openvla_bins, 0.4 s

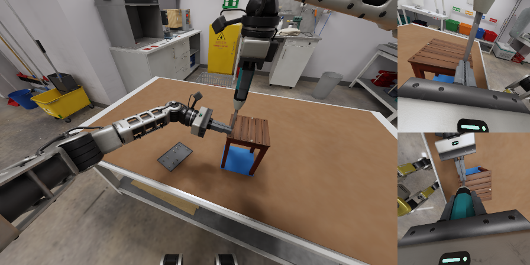R 117 -115 358, -1 71 70, 28 -67 68, 34. L 104 -10 467, 94 32 -9, -29 66 -69, 1. Base. Head 0 44. Camera 529, 0 -72 -70

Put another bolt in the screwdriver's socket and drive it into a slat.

128 128 128 128 128 128 3 128 128 128 128 128 128 38 128 128 128 128 128
